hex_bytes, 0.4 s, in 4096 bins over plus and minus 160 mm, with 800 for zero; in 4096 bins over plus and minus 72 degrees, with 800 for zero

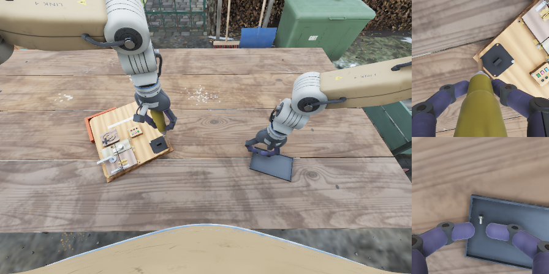R 195 579 300, -12 99 3, 96 12 -24, 12, tips 0 -14 130, 0 14 131. L -142 444 327, -1 100 -2, -98 -1 18, 22, tips 0 20 146, 0 -19 146. Base. Head 0 57. Camera 597, 0 84 54, 100 0 0

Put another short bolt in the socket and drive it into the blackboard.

800800800800800800E938008008008008008007F97FA7E7800800800EEB8008D98608006D58AA800800800800800
